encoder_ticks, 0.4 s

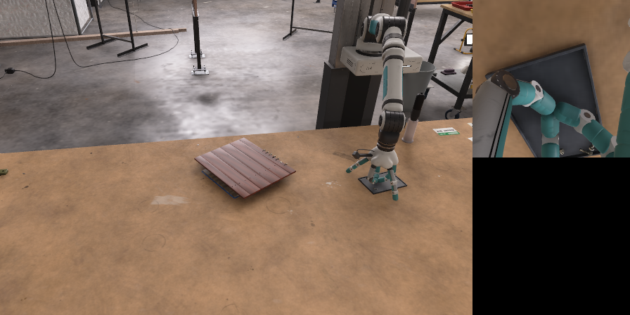R joints 19 69 57 -1 53 -138, 724 -227 10, 2 -1 -100, -49 87 -2, 3, tips 0 -8 131, 103 -33 137, 7 8 132, -7 7 132, -100 -32 139. Torso joints 672. Base. Camera 1743 -894 864, -82 11 -56, 14 99 0
2261,2833,2695,2039,2647,482,3,0,-8,131,103,-33,137,7,8,132,-7,7,132,-100,-32,139,672,0,0,2048

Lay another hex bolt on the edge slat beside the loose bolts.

2261,2807,2707,2040,2661,482,0,0,-7,130,100,-33,139,5,7,131,-5,6,130,-99,-32,139,672,0,0,2048
